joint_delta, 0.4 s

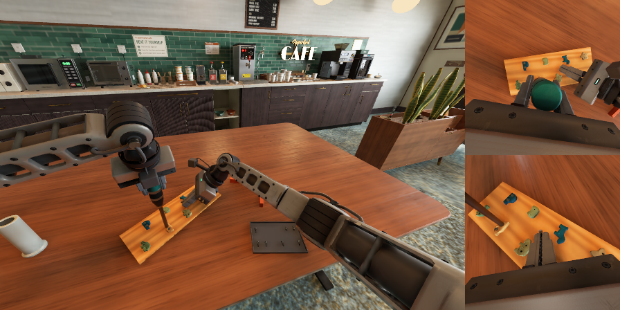R joints 58 6 -53 55 -95 68 -61, 551 69 23, 1 73 -69, 100 0 1, 2. L joints 92 33 -82 108 -109 99 -88, 476 126 167, 37 13 -92, 34 -94 1, 32. Torso joints 312. Base. Head -10 31. Camera 126 -17 449, 85 -15 -51, -18 -98 0

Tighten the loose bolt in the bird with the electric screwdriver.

R498496493486493500496502 L510498508495512508495490 T499 B500500500
